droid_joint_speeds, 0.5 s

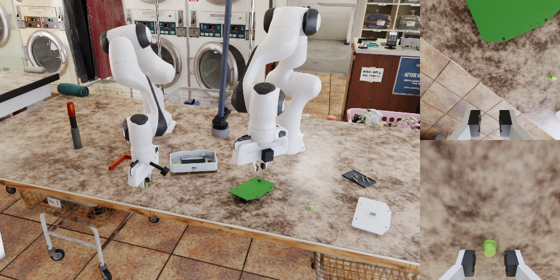R joints -1 37 20 121 -28 27 -49, 582 -154 23, 0 0 -100, 100 0 0, 30. L joints 12 12 -8 123 2 45 -134, 623 320 201, 0 0 -100, -69 73 0, 19. Camera 1658 477 808, -85 -28 -44, -31 95 0

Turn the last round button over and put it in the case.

[0.01, 0.02, -0.01, -0.01, -0.01, -0.01, 0.01, 0.62, 0.00, 0.00, 0.00, 0.00, 0.00, 0.00, 0.00, 0.76]
